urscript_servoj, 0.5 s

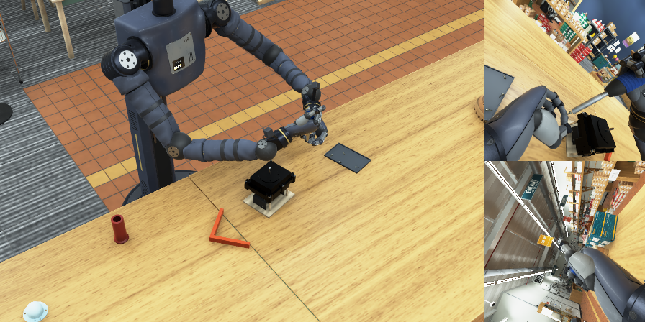R joints 38 -3 -23 69 124 -42 14, 617 96 347, -27 81 53, 95 31 2, 0, tips 66 95 79, 21 40 77, 5 38 75, -11 36 73, -28 43 75. L joints 25 40 -34 93 88 -33 47, 590 118 136, 3 -97 -26, -97 -10 24, 0, tips 18 -40 106, 20 -53 107, 6 -45 62, -10 -43 56, -22 -42 51. Torso joints 679. Base. Camera 1391 -1172 1415, -48 56 -67, 76 64 -1
servoj([0.6583, -0.0453, -0.4044, 1.2079, 2.1640, -0.7312, 0.2410]) # right
rq_move(255) # right
set_thumb([0.066, 0.095, 0.079]) # right
set_index([0.021, 0.040, 0.077]) # right
set_middle([0.005, 0.038, 0.075]) # right
set_ring([-0.011, 0.036, 0.073]) # right
set_little([-0.028, 0.043, 0.075]) # right
servoj([0.4406, 0.7005, -0.5899, 1.6205, 1.5306, -0.5683, 0.8276]) # left
rq_move(255) # left
set_thumb([0.018, -0.040, 0.106]) # left
set_index([0.020, -0.053, 0.107]) # left
set_middle([0.006, -0.045, 0.062]) # left
set_ring([-0.010, -0.043, 0.056]) # left
set_little([-0.022, -0.042, 0.051]) # left
set_torso([0.679])
set_base([0.000, 0.000, 0.0000])

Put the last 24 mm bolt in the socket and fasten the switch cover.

servoj([0.6591, -0.0435, -0.4067, 1.2111, 2.1621, -0.7289, 0.2439]) # right
set_thumb([0.064, 0.096, 0.080]) # right
set_index([0.021, 0.041, 0.072]) # right
set_middle([0.005, 0.039, 0.068]) # right
set_ring([-0.011, 0.037, 0.068]) # right
set_little([-0.029, 0.043, 0.073]) # right
servoj([0.4493, 0.6952, -0.5852, 1.6102, 1.5613, -0.5888, 0.8038]) # left
set_thumb([0.019, -0.044, 0.104]) # left
set_index([0.020, -0.049, 0.105]) # left
set_little([-0.021, -0.042, 0.051]) # left
set_base([0.000, 0.000, -0.0002])
